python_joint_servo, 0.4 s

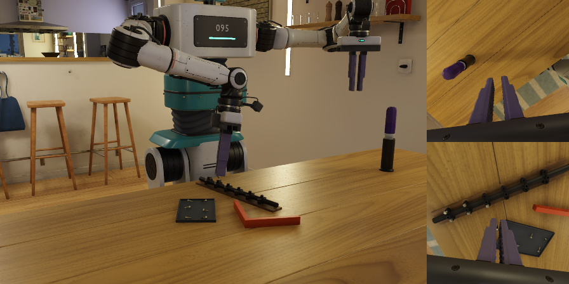R joints 80 30 -106 115 -110 86 20, 361 -140 74, 5 -19 -98, 93 -34 11, 6. L joints 75 82 -57 116 -84 106 5, 359 399 287, 0 0 -100, -50 -87 0, 15. Torso joints 399. Base. Camera 1261 -707 379, -84 51 -20, 52 86 0
right.servo_j([1.397, 0.521, -1.847, 2.009, -1.920, 1.506, 0.343])
right.gripper.move(0.006)
left.servo_j([1.304, 1.429, -1.001, 2.031, -1.470, 1.858, 0.081])
left.gripper.move(0.015)
torso.move(0.399)
base.move(0.000, 0.000, 0.000)

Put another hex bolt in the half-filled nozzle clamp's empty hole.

right.servo_j([1.368, 0.149, -1.873, 1.661, -1.745, 1.733, 0.302])
right.gripper.move(0.000)
left.servo_j([1.304, 1.430, -1.001, 2.030, -1.469, 1.857, 0.080])
